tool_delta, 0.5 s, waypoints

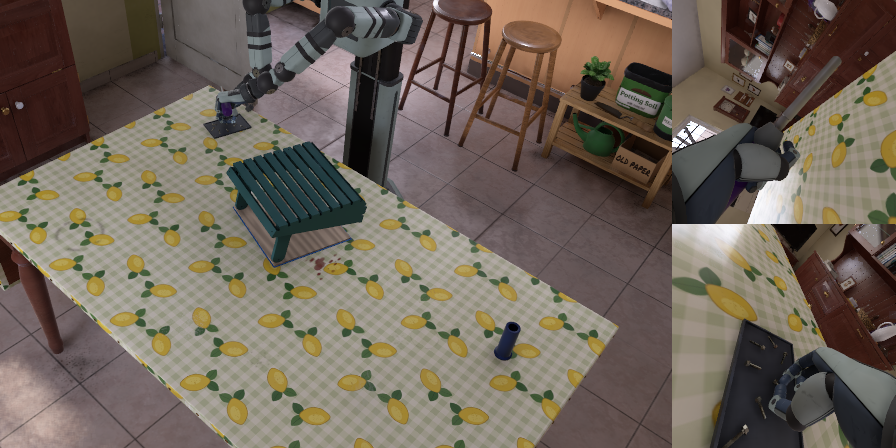R -299 1447 2039, 1 100 0, -100 1 4, 0, tips 15 34 90, 16 45 91, 5 38 53, -8 36 47. L -290 1266 1825, -36 92 -12, 93 36 0, 0, tips 30 -52 87, 17 -29 60, 5 -28 59, -8 -25 56. Base. Camera 1449, 5 69 73, 100 -7 0

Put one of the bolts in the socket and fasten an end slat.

R500500487500500500501t500503499i501496498m500500501r500500500 L500500499500500500500t499499499i501491488m500491488r499490487 B500500500
